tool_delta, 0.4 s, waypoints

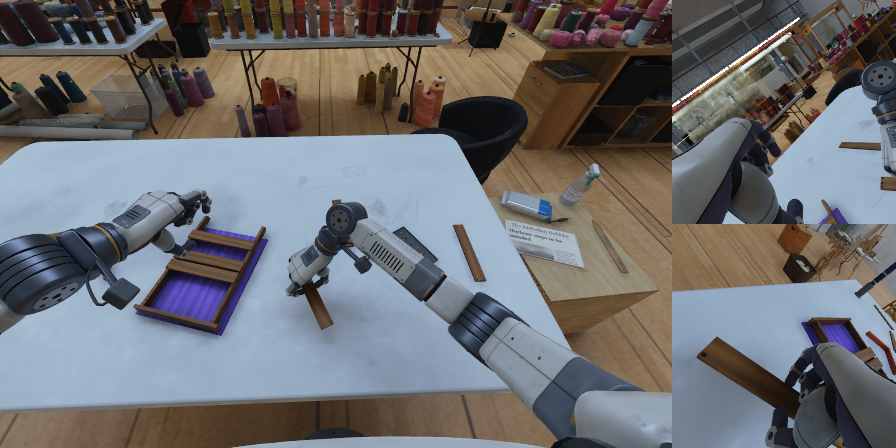R -66 634 329, -2 100 -2, -89 -3 -46, 14, tips 17 27 106, 17 68 107, 6 45 63, -10 43 56, -22 42 51. L -247 397 333, 25 85 47, -39 53 -75, 34, tips 16 -12 114, 16 -79 111, 6 -43 74, -10 -40 66, -21 -39 59. Base. Head -3 49. Camera 682, 0 76 65, 100 0 0

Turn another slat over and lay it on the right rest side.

R499494463474506516486t500509497i502491496m500500501r500499500l500500500 L560477532502523510468t502475490i504522489m500500496r500500496l500500497 B500500500
